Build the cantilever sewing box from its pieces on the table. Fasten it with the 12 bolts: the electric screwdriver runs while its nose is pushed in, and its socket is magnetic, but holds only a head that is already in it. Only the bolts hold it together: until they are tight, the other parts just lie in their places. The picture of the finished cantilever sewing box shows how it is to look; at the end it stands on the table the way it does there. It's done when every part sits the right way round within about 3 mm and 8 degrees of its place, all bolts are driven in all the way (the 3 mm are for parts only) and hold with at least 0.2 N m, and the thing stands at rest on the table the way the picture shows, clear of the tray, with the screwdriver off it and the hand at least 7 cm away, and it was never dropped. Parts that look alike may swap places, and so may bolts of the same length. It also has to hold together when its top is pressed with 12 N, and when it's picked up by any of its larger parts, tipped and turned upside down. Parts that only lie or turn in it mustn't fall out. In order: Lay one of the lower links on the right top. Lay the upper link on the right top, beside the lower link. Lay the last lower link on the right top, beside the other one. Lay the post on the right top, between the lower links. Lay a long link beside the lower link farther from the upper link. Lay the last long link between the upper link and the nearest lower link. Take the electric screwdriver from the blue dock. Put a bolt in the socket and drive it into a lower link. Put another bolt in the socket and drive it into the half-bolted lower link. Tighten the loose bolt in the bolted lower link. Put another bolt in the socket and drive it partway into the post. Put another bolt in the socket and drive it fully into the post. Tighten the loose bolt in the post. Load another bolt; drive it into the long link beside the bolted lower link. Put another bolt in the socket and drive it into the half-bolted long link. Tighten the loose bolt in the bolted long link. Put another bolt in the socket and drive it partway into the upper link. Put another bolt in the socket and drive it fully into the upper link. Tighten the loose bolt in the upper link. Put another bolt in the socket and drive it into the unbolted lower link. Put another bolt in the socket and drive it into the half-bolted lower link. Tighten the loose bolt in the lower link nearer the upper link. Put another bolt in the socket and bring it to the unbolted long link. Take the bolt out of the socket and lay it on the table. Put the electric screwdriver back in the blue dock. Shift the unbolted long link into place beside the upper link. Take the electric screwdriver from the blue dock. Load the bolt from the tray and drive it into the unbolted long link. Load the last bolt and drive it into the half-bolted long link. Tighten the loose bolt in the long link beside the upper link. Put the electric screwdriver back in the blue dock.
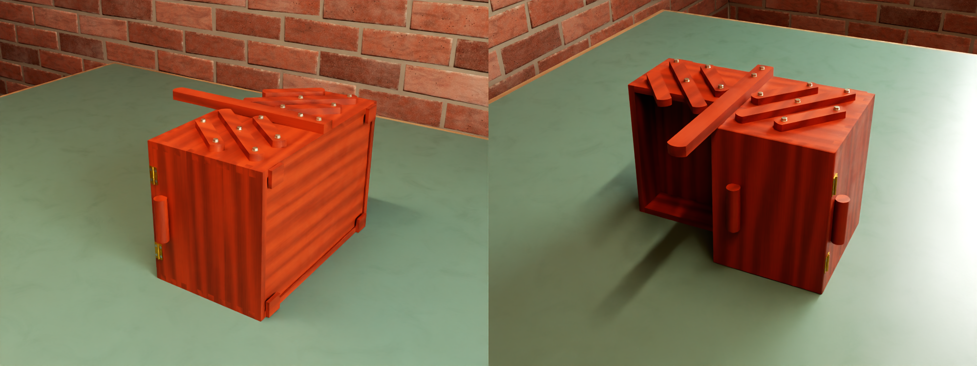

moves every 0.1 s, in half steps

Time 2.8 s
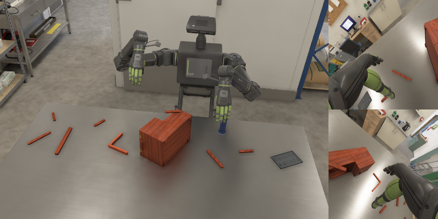C537 R468739646500600501486501401096t515488623i521606624m504606625r487607622l472604602e437748704 L573764599500600500513500599096t515512623i521394624m504394625r487393622l472396602e628764651

R503498503 L503498503
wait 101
Lm500501500
Li498500500m500515500r500508501l500501501
Li496500500m500547485r500538496l502520507
Li495500500m501555465r502563471l505552498
Lm502543453r502555450l507563471
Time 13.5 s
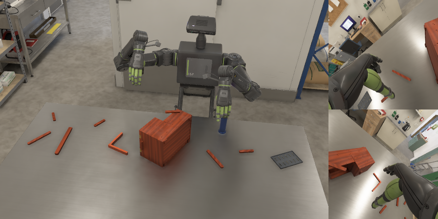C537 R468739646500600501486501401096t515488623i521606624m504606625r487607622l472604602e437748704 L573764599500600500513500599077t515512623i517395624m505446602r488446607l475433607e628764651

Li498500500m502519463r502528451l505543452
Lr501505472
Ll500500481
Lr500500497
Lr500500498
hold
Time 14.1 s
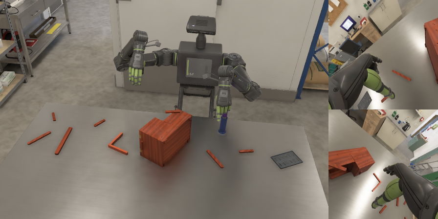C537 R468739646500600501486501401096t515488623i521606624m504606625r487607622l472604602e437748704 L573764599500600500513500599072t515512623i516395624m506457575r490460566l478462560e628764651

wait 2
Ri499500500m500495500r500499500
Ri497500500m500471496r500482501l500495503
Ri495500500m501446477r501452490l503467506
Ri495500500m502447460r502437461l507440489
Rm502467455r502455449l507442460
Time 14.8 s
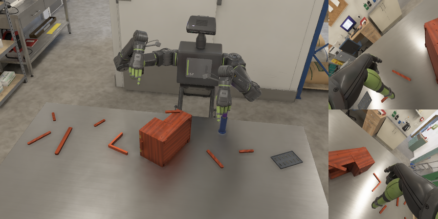C537 R468739646500600501486501401074t515488623i516605624m505549596r489548599l477556602e437748704 L573764599500600500513500599072t515512623i516395624m506457575r490460566l478462560e628764651

Rm501489470r502481459l502469454
Rm500499488r501497482l501494468
Rm500500496r500499496l501501491
Rr500500495l501500496
hold
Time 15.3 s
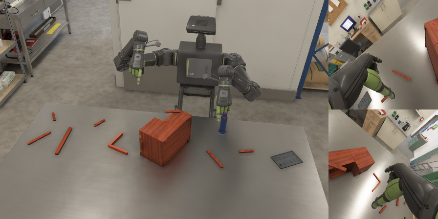C537 R468739646500600501486501401072t515488623i515605624m506544574r490540568l479539561e437748704 L573764599500600500513500599072t515512623i516395624m506457575r490460566l478462560e628764651

Rr500500498
Rt500501501i500498501r500500499 Lt500499500i500501500
Rt500512501i500483499 Lt500488501i499511501
hold
Rt500514501i500487496 Lt500487500i500515496
Ri500494492 Lt500489494i500512492
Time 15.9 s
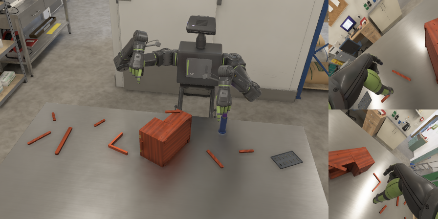C537 R468739646500600501486501401050t515501626i515588623m506544574r490540566l479539560e437748704 L573764599500600500513500599053t515500624i515407624m506457575r490460566l478462560e628764651

Rt500504498 Lt500493495i500508493
Rt500503496 Lt500495493i500503495
Rt500504493 Lt500498495i500500498
Rt500504493 Lt500496498i500503499m500500499r500500499l501499499
Rt500503497i500499500 Lt499499499i500499500m500499500r501500500
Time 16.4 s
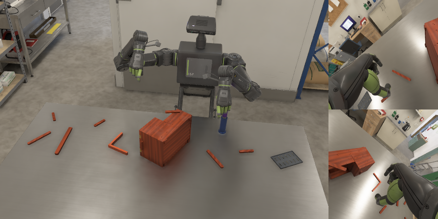C537 R468739646500600501486501401042t515507620i515584616m506544574r490540566l479539560e437748704 L573764599500600500513500599040t515491616i515416616m506457575r490460566l478462560e628764651

Rt500504502i500494498m500500498r500501498l500500498 Lt500499499i500500499r501500500
Rt500510502i501487495m500500497r500500497l500500497 Lt501490490i501510491r500500501
Rt501519499i502481493m500500497r500500497l501500497 Lt502489490r499500500
Rt502524495i503481492m500500497r500500497l501501497 Lt501491492i501510493m500501500
Rt502518494i502488494m500500497r500500497 Lt500500499i500498499
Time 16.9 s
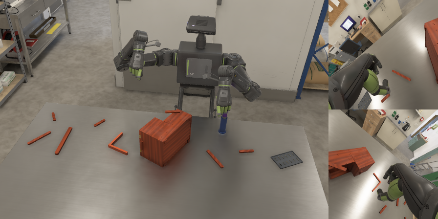C537 R468739646500600501486501401019t516522619i517568610m506544571r490540563l479539557e437748704 L573764599500600500513500599024t516480608i516426608m506456575r490460566l479461559e628764651

Rt501512486i502489491m500500497r500500497l500500498 Lt500496499i501504499m500501498r500500498l500500499
Rt500504485i501494495m500500497r500500497l500500498 Lt501491498i502509497m500500497r500500497l500500497
Rt500499490i501498498m500500497r500500497l500500498 Lt501486495i502515494m500500497
Rt499485501i497514506m500500506r500500504l500499504 Lt501488496i501512496m500500497r500500497
Rt500487504l500499505 Lt500505502i499494503m500500502r500500502l500500502
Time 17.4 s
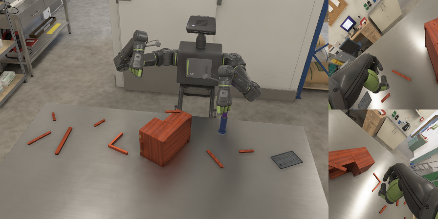C537 R468739646500600501486501401002t517534604i519559604m506544567r490540560l479539554e437748704 L573764599500600500513500599005t517468603i519439603m506457571r490460563l479460556e628764651

Rt500489504r500500505 Lm500500502r500500502l500501502
Rt500496500m500500503r500501503l500500503 Ll500501502
Rm500500501 Lm500500502r500500502l500500502
Lt500501500
hold
Ll501500500
